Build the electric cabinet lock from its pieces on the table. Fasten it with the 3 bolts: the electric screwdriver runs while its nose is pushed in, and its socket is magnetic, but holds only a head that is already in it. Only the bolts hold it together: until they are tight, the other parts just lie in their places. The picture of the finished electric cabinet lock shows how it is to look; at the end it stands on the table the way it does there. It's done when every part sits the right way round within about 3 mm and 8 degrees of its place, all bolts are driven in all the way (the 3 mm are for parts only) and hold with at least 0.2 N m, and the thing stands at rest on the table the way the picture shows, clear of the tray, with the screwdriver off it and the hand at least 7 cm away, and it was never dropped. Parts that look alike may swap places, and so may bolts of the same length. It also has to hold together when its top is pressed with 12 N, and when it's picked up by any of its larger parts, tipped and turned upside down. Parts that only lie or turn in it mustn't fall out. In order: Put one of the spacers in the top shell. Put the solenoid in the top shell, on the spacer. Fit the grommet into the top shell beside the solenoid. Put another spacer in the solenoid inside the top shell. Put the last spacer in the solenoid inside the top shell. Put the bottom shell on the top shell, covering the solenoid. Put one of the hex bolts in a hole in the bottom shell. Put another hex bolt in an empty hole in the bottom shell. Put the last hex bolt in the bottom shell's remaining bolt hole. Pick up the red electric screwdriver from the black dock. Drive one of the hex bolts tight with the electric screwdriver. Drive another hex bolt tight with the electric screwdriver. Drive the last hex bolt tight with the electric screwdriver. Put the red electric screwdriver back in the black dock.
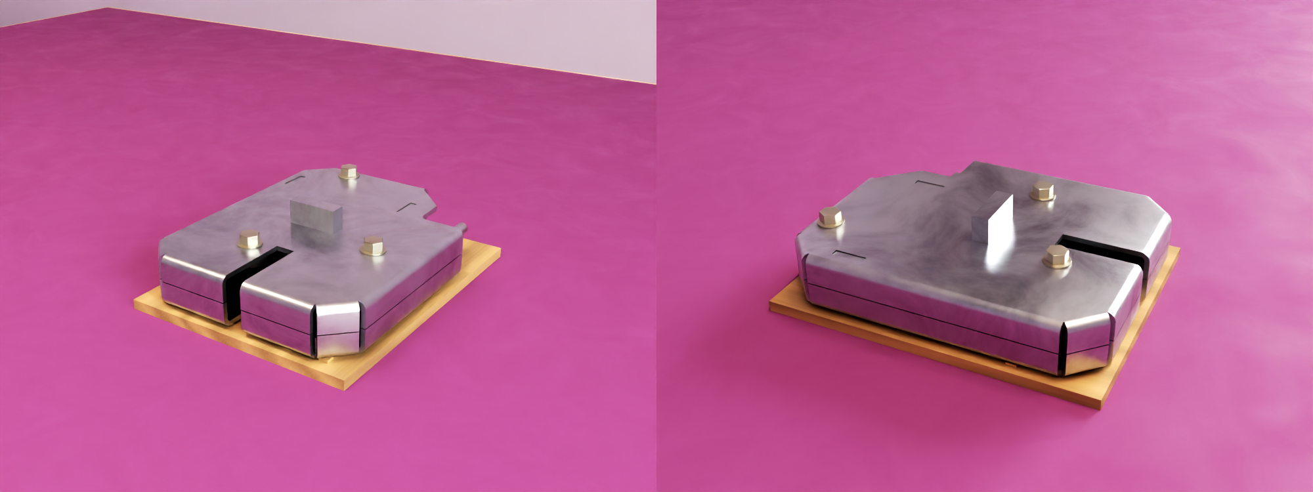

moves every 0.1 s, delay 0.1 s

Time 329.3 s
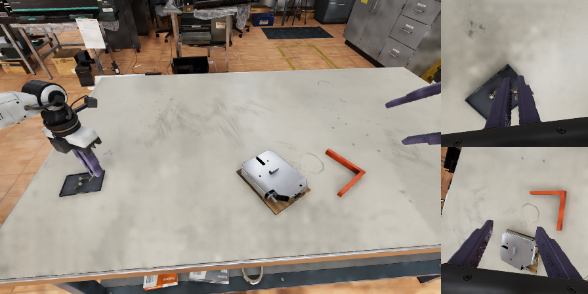C545 R592573342473576559537565434090e631560241 L406629355503600501593498463010e383549284

R489513505491501515517 L532486503503505492500
R489513505491502515500 L541490504505507489500
R490514505490502514517 L548493503506509487500
R490514504490501514500 L551493503506509487500
R490514504490501514503 L553492505507509487500
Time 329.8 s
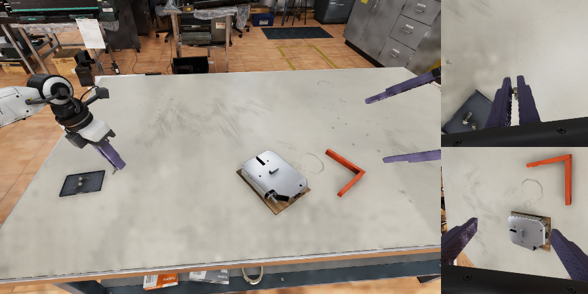C545 R586580345455576548519560423124e627565247 L427624357521598507586485451010e383550284

R490515504489501513500 L553492505507509487500
R490514504488501513500 L553492505508508486500
R491514505488501512500 L553493505508508486500
R491515505488501512500 L554492505509508487500
R490516504488501512500 L553492505510508488500
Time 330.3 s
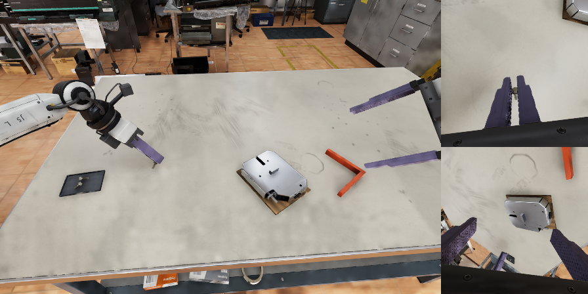C545 R580589347435570530503542409128e620571257 L459619360548586516570473434010e387556286

R490516504487501511500 L552493504510508488500
R491515504486501510500 L552493504510507487500
R491515503486500510500 L552494504510507487500
R492515503487500509500 L552494504511506488500
R492514504487500508500 L552495504512506488500e517516505
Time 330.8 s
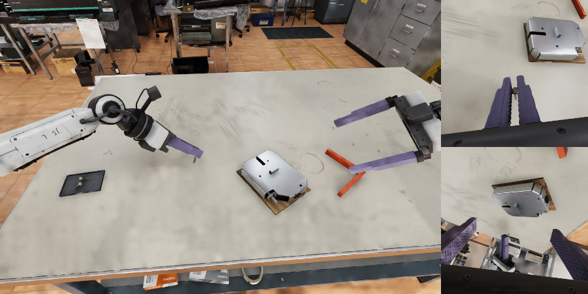C545 R576597349422561515496519402128e614572266 L486616362568570522554473421010e393562288

R493512503489500507500 L552495503512506488500
R494510502491500506500 L551496503512505488500
R496507501494500504500 L551496504513504488500
R498504501496499502500 L550496504513504489500
R499502501 L548498503512504489500
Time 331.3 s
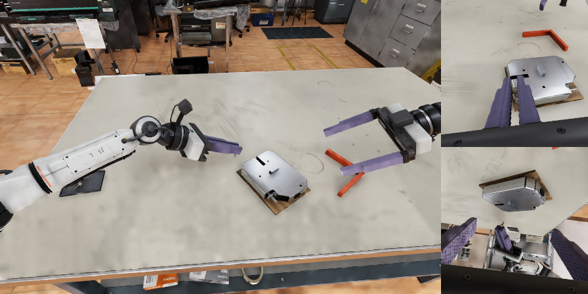C545 R572602350415553504496501400128e607571275 L515613364584547528540482410010e405574291

R499501501499500500500 L545501504511503490500
L537505503510502492500
R501500500 L529508502508501493500
L519510501505501495500
L512510501503501498500
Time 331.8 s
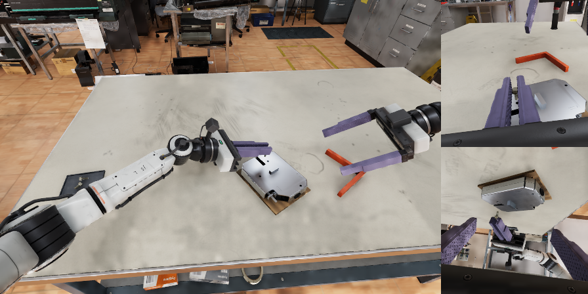C545 R572603350415553503496500400128e606570277 L537616365592526530533493406010e427589288

L505508501502500499500
L501506500
L500504500
L500501500
hold
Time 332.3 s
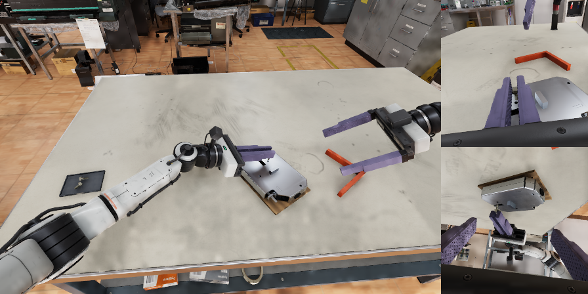C545 R572603350415553503496500400128e606570277 L538619365592525530533494406010e431591286

hold
L500500500
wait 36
L500501500
L500502501500500501500
L501503501
L501504500
L500505500
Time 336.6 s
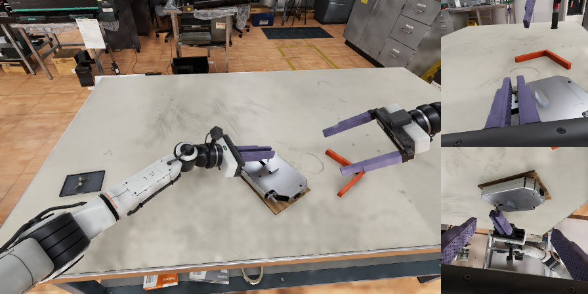C545 R572603350415553503496500400128e606570277 L538620366592526530533494406010e431591287

L499505500
L500505500
L501506500
L500506500
L500505500
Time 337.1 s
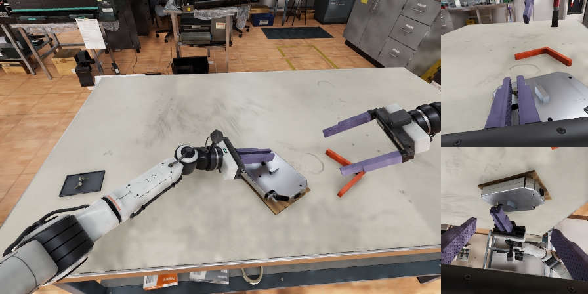C545 R572603350415553503496500400128e606570277 L538623366592526530533494406010e433592286

L500504500
L500503500
hold
hold
hold
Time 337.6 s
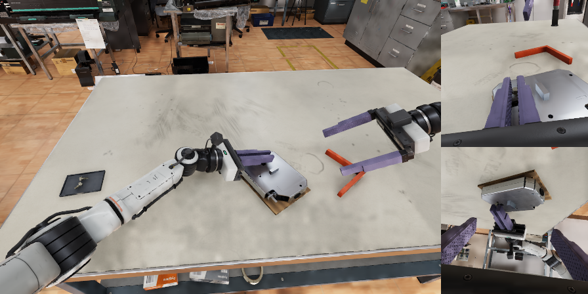C545 R572603351415553503496500400128e606570277 L538624366592525531533495406010e433592286

hold
hold
hold
L500502500
L500502500499500501514
L500502500499500501509
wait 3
L500499500
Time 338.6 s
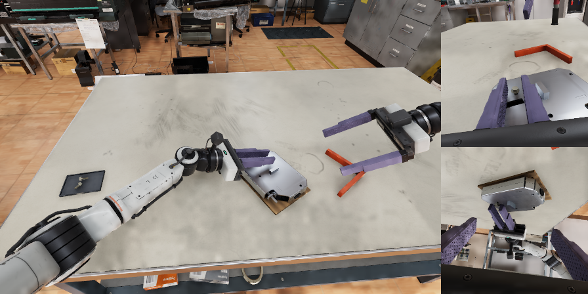C545 R572603350415553503496500400128e606570277 L538624366592527530533494406019e433592286

L500498500
L500497500
L500493500
L500487500
L500483500
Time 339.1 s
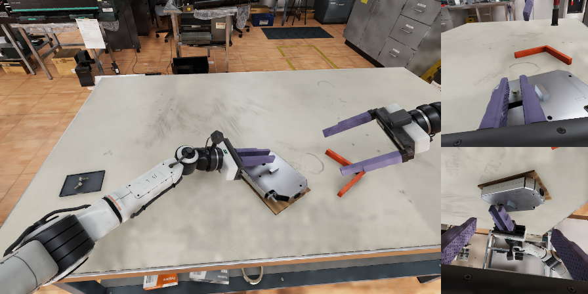C545 R572603350415553503496500400128e606570277 L538622366592527530533494406019e431591287

L500481500
L500483500
L500487500
L500492500
hold
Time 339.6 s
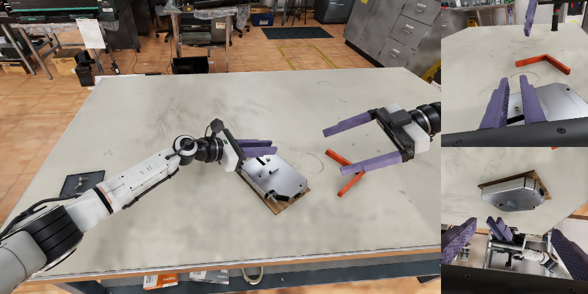C545 R572603350415553503496500400128e606570277 L538614366591527530533494406019e428588289

hold
hold
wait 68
L500500500500500500503
L497500500
L493500499499500501507
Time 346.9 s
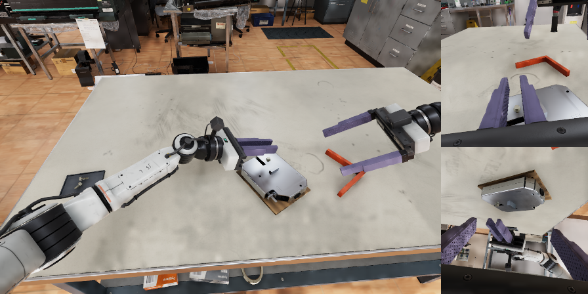C545 R572603350415553503496500400128e606570277 L538613366592527530533494406019e427587289

L485500498498500503500
L477500497496500505503
L469500496494499507500
L462500495493499509503
L456500494493499510500
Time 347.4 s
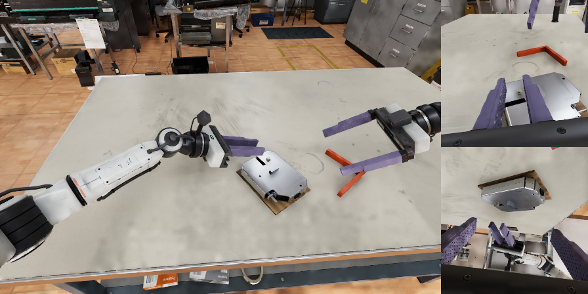C545 R572603350415553503496500400128e606570277 L526613364588537529535490407032e417583290

L453500494492498510504
L452500493492498511500
L451500493492498511503
L451501493492498511500
L451502493492498511504
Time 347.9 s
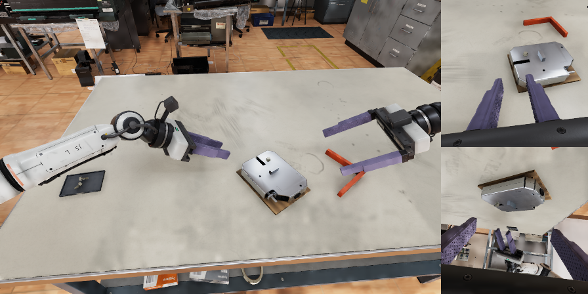C545 R572603350415553503496500400128e606570277 L496613360576560526543484411039e395567288

L450502493492497511500
L450502493492497511503
L451503494492497511500
L451504493492497511500
L451505493493497511500
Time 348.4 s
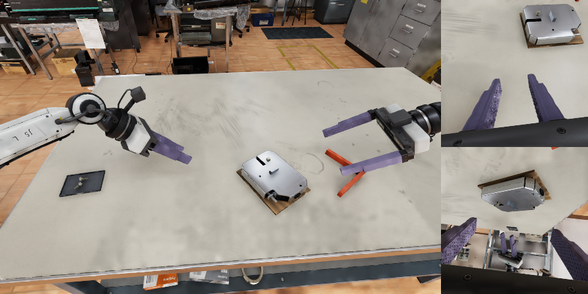C545 R572603350415553503496500400128e606570277 L471614357561576521551482416046e386560283

L451505493493497511500
L450506493493496512500
L450506494493496512500
L450507493494496512500
L450506493494496512500e492488493
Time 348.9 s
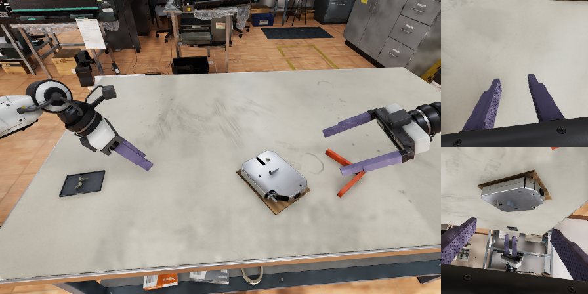C545 R572603350415553503496500400128e606570277 L443617353542590514561483422046e379553279

L449506492494495512500
L449506492494495512500
L449508492494496511500
L449508493495496512500
L452509493496495512500
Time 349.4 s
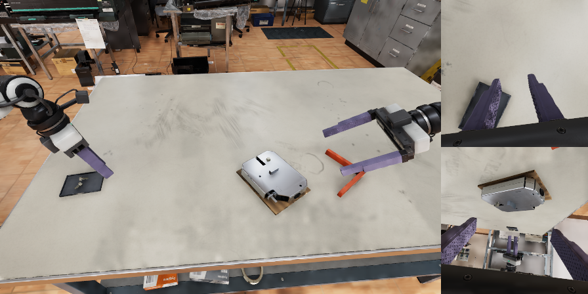C545 R572603350415553503496500400128e606570277 L411621348518598506571491430046e375549274

L455510494496495511500
L460511495496496510500
L468513496497497508500
L478513496498498506500
L486512498499499504500
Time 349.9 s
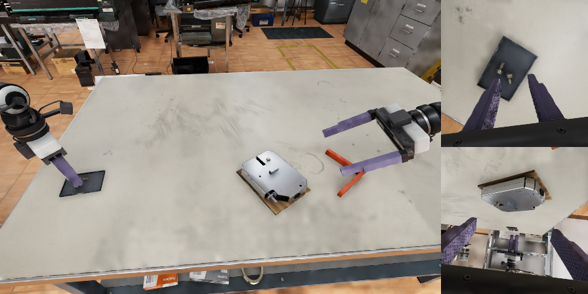C545 R572603350415553503496500400128e606570277 L392628346502600500577499436046e374549273

L493510499
L498507499
L499504500
hold
hold
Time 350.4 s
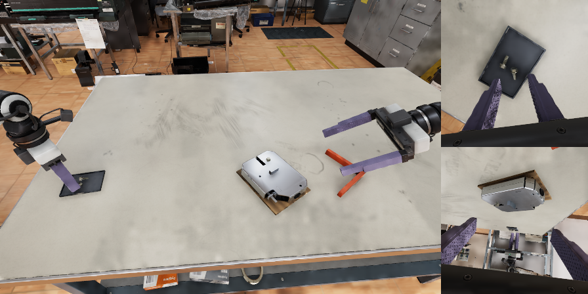C545 R572603350415553503496500400128e606570277 L389631345500600500577500436046e375550273

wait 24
L500500500500500500467
L501502500
L501505499
L501508499
L500509499499501500500
L500509500
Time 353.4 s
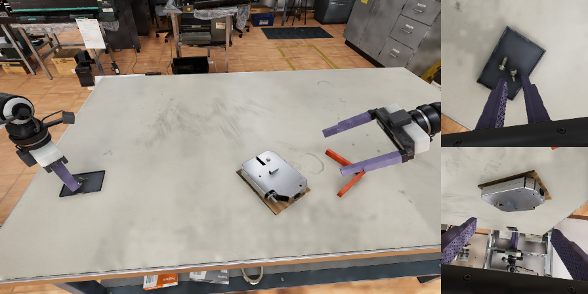C545 R572603350415553503496500400128e606570277 L390633345500600500577500436015e375551273

L500508500
L501506500
hold
L500501500
L500501500501500500487
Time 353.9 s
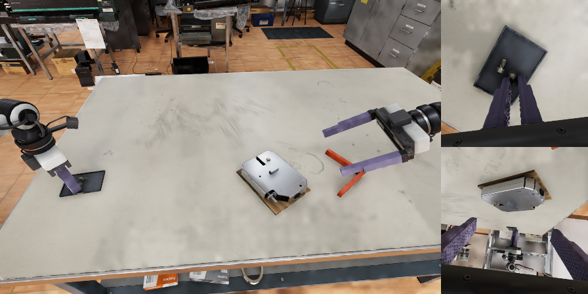C545 R572603350415553503496500400128e606570277 L390636345500600499576500435013e376552274

hold
L500501500500500500500
hold
hold
hold
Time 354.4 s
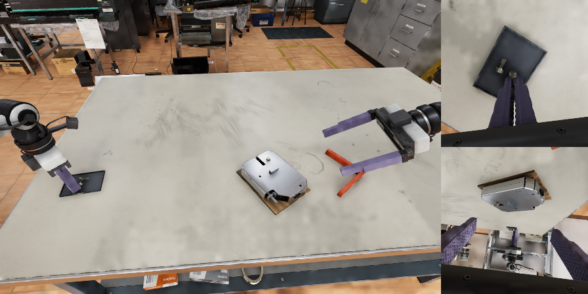C545 R572603350415553503496500400128e606570277 L390636345500600500576500435004e375552274

hold
hold
hold
hold
hold
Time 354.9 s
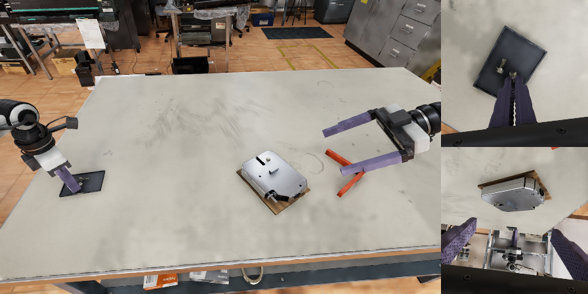C545 R572603350415553503496500400128e606570277 L390636345500600500576500436004e375552274

L499500501
L499497501
L500494500500501500500
L501491499500504500500
L502491498500508500500
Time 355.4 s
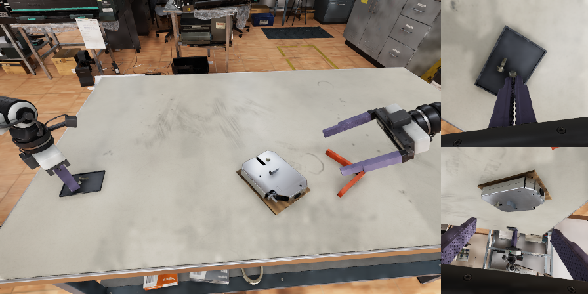C545 R572603350415553503496500400128e606570277 L390634345500600500575500433004e375551274

L502494498500512500500
L502498498500514500500
L502502498500512500500
L502506498500509500500
L501508499
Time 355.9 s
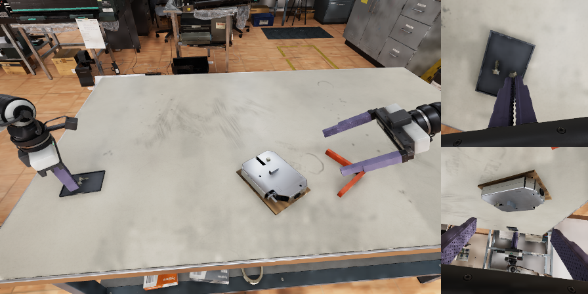C545 R572603350415553503496500400128e606570277 L391634344500600500558500419005e374551273

L500508499
L500506500500501500500
L500504500
hold
hold
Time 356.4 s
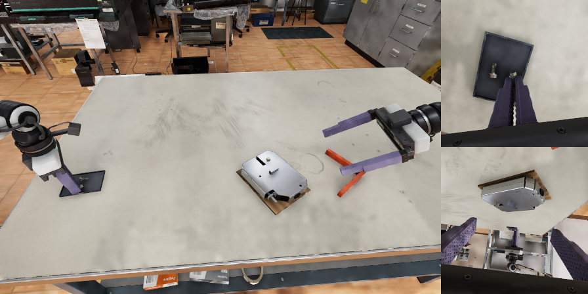C545 R572603350415553503496500400128e606570277 L391636344500600500557500418005e375552273

hold
hold
L500501500500499500514
L500501500500500500508
hold
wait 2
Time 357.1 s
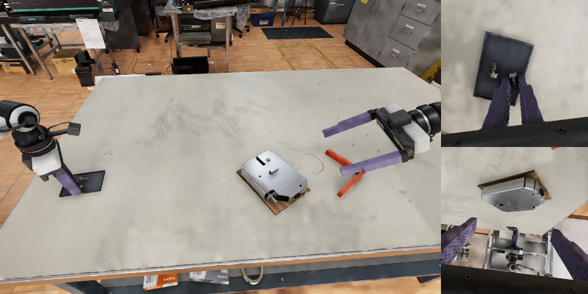C545 R572603350415553503496500400128e606570277 L391636344500600500557500418018e375552273

hold
L499500500500499500503
L500498500
L501495501500500500528
L504491504
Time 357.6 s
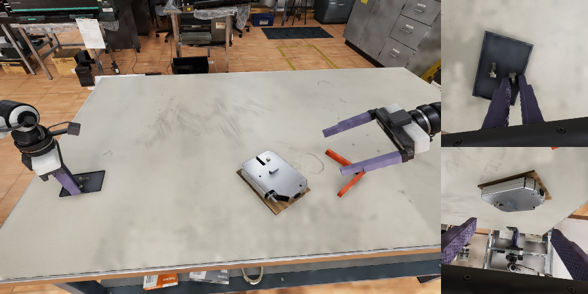C545 R572603350415553503496500400128e606570277 L391636344500600500557500418026e375552273

L508489506500500500509
L511490508
L512492508e506495510
L510495507
L506498505
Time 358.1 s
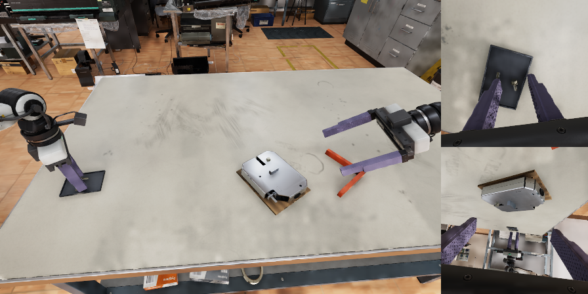C545 R572603350415553503496500400128e606570277 L396631347500600500557500418046e377550276

L503500502
hold
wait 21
L500500500500500500473
hold
hold
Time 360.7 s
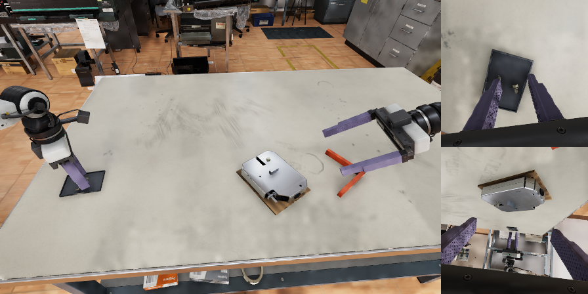C545 R572603350415553503496500400128e606570277 L397631348500600500557500418046e378550277

hold
hold
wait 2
L500502500
L500505500
L500508500500499500500
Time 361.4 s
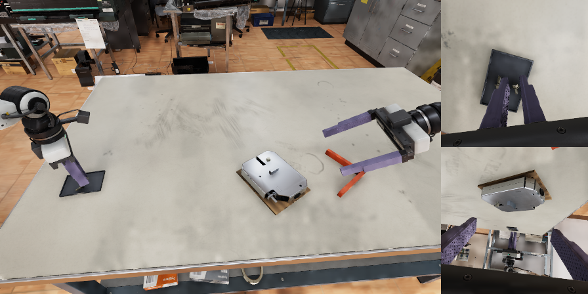C545 R572603350415553503496500400128e606570277 L397631348500600500557500418019e378550277

L500510500
L500510500500499500500
L499508500500499500500
L499505500500499500500
L500503500
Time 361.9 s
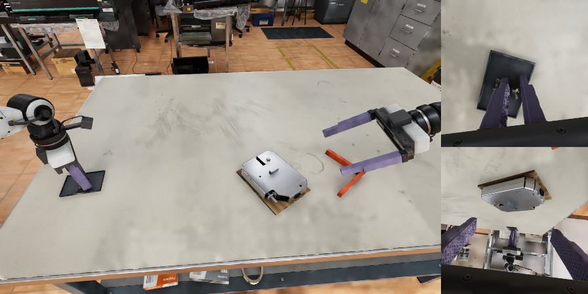C545 R572603350415553503496500400128e606570277 L397636348500600500559500419019e378552278

hold
hold
L500500500500500500482
hold
hold
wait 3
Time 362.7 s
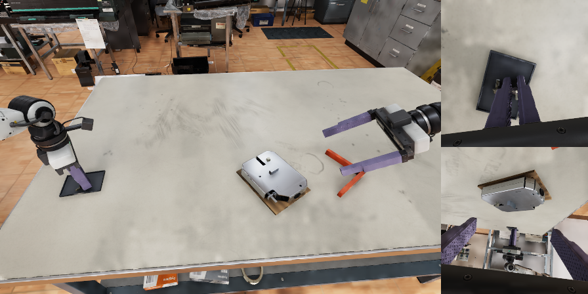C545 R572603350415553503496500400128e606570277 L397636348500600500559500419009e378552278

hold
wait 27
L500498500
L500496500
L501491500
L502487500
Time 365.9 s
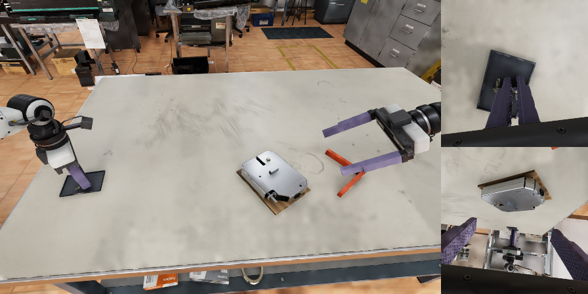C545 R572603350415553503496500400128e606570277 L397634348500600500559500419009e378551278

L507484501500501498500
L513483501500502496500
L523484500501503493500
L532486500501504491500
L540490501501505488500
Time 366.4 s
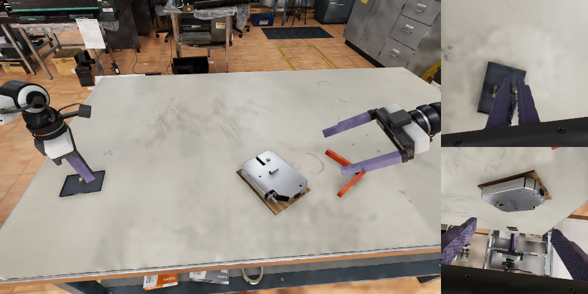C545 R572603350415553503496500400128e606570277 L405626348508600501556496417009e377549277

L548493501501505486500
L552494500502506486500
L553493501503506485500
L553493501503506485500
L552493500503506485500
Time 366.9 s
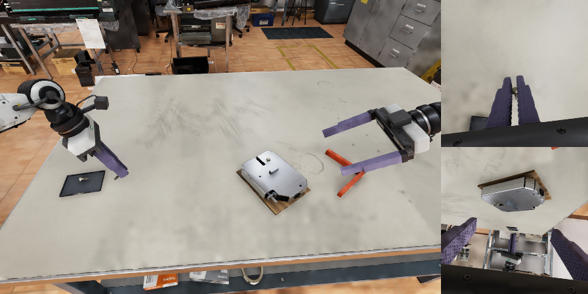C545 R572603350415553503496500400128e606570277 L433622349533594502544486411009e379552279

L552492500504506485500
L551491500504506485500e506507505
L551491501504505485500
L551492501505505485500
L552494501505505485500
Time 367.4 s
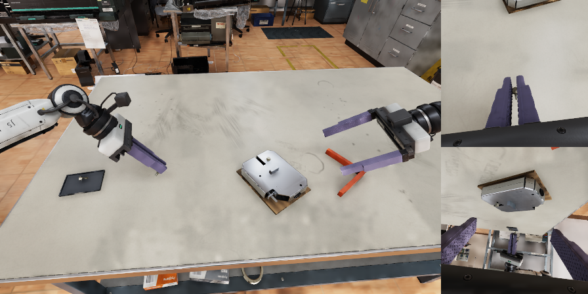C545 R572602350415553503496500400128e606570277 L462617349558581503530482406009e383556282

L552495501505505485500
L551495501506504485500
L551495501506504485500
L551495501506504485500
L551496501507503485500
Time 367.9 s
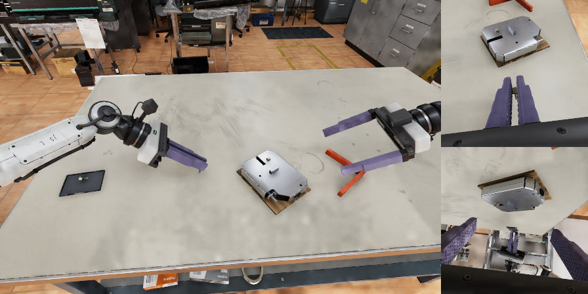C545 R572602350415553503496500400128e606570277 L494614349581559504515487402009e395569287

L551496501507503486500
L550496501507503486500
L547498501506502486500
L542501501506501487500
L535505500505501490500
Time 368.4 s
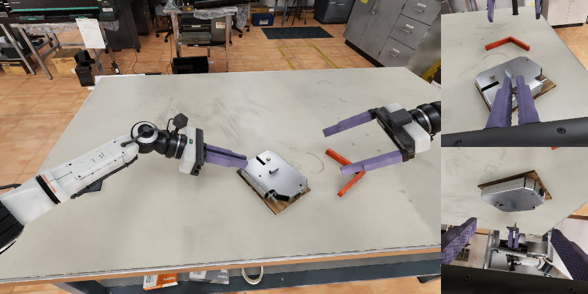C545 R572602350415553503496500400128e606570277 L520613350594534505507496400009e411583288

L528508500504501492500
L518510501503501494500
L510510500502500497500
L504508500
L502506500
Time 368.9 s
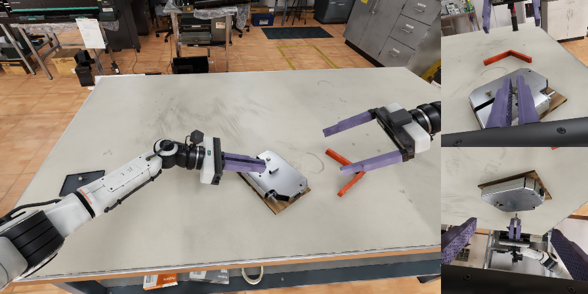C545 R572602350415553503496500400128e606570277 L530618350597525505505500400009e421589286

hold
hold
L499500500
hold
hold
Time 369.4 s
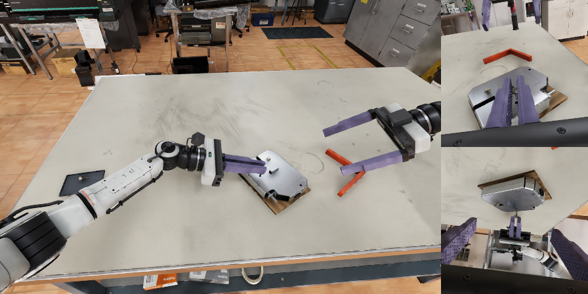C545 R572602350415553503496500400128e606570277 L530619350597525505506500400009e421589286

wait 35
L500501500
L500502501
L500503501500500499500
L500504501
L500505500
L500504500
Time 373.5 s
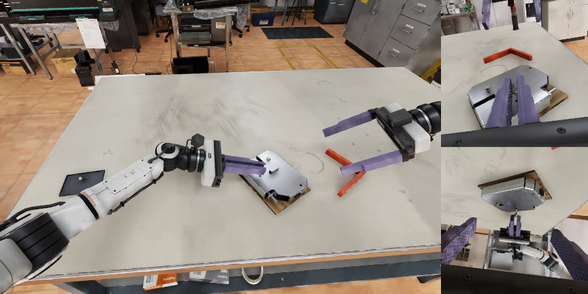C545 R572602350415553503496500400128e606570277 L530620350597525505506500400009e423590286

L500505500
L500506500
L500505500
L500505500
L500504500
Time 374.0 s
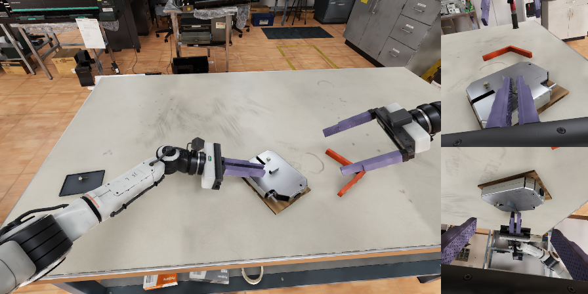C545 R572602350415553503496500400128e606570277 L530623350597525505505500400009e424590285

L500503500
hold
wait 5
L500501500
L500501500500500501514
L500501500500501500510
